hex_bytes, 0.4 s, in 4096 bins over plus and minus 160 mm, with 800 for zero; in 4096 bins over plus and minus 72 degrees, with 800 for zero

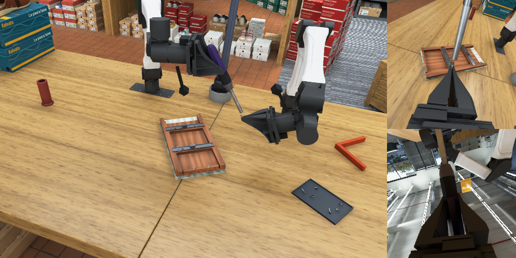R 90 407 848, 98 -6 -19, 19 -1 98, 27. L 178 560 833, -91 37 16, 17 -1 99, 1. Camera 725, 2 59 81, 100 -3 0

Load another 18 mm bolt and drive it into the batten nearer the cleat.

800800800800800800C6985680A7DB7F7800805FFF
